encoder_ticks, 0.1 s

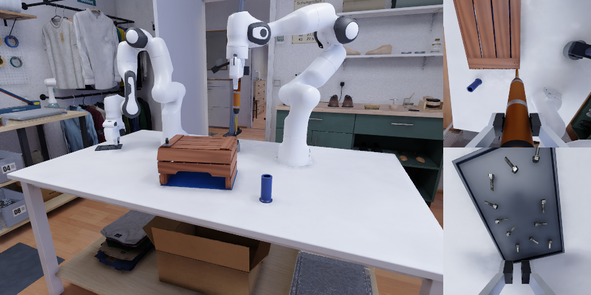R joints -89 14 13 163 -37 5 -148, 198 -668 38, 0 0 -100, -94 -33 0, 10. L joints 51 -45 -5 150 -3 73 -28, 289 132 391, 1 -2 -100, -97 -23 -1, 31. Camera 1372 523 468, -88 -38 -29, -39 92 -1
1035,2205,2202,3898,1622,2104,364,10,2633,1542,1986,3751,2009,2884,1728,31

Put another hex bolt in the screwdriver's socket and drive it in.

1060,2219,2173,3891,1599,2095,378,10,2633,1539,1985,3754,2009,2883,1726,0
